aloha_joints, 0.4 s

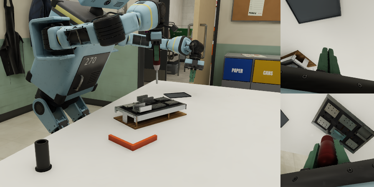R joints 125 20 -76 101 -79 95 63, 452 -14 283, 0 17 -99, 34 -93 -16, 33. L joints 101 59 -74 83 -77 81 127, 553 347 114, 0 -40 -92, 96 26 -11, 2. Torso joints 389. Base. Camera 851 -1163 422, -37 89 -25, 92 39 2
[1.761, 1.026, -1.287, 1.447, -1.345, 1.416, 2.223, 0.02, 2.179, 0.351, -1.322, 1.766, -1.385, 1.660, 1.107, 0.30, 0.389, 0.000, 0.000, 0.000]

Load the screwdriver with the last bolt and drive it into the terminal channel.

[1.759, 0.944, -1.201, 1.363, -1.203, 1.426, 2.009, 0.00, 2.127, 0.217, -1.249, 1.463, -1.424, 1.501, 0.927, 0.00, 0.389, 0.000, 0.000, 0.000]
